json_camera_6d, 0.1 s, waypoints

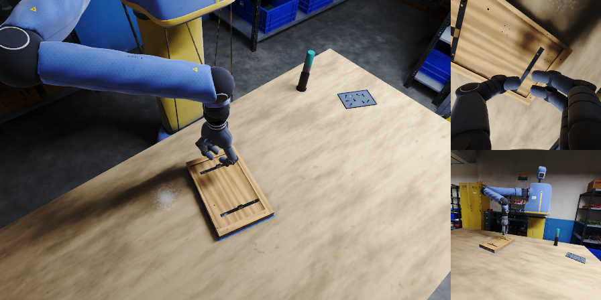R -27 30 1057, 0 60 80, -79 -49 36, 17, tips 0 -20 159, 15 19 160, -15 19 160. Base. Camera 954, 1 -60 -80
{"arm": {"position": [-0.027, 0.030, 1.057], "rotation": [-0.613, 0.632, -0.474, -0.790, -0.494, 0.363], "gripper": 0.017, "thumb": [0.000, -0.020, 0.159], "index": [0.015, 0.019, 0.160], "middle": [-0.015, 0.019, 0.160]}, "base": [0.000, 0.000, 0.000]}

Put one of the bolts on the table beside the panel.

{"arm": {"position": [-0.027, 0.030, 1.057], "rotation": [-0.605, 0.636, -0.479, -0.796, -0.488, 0.359], "gripper": 0.016, "thumb": [0.000, -0.020, 0.159], "index": [0.015, 0.018, 0.159], "middle": [-0.015, 0.020, 0.160]}, "base": [0.000, 0.000, 0.045]}
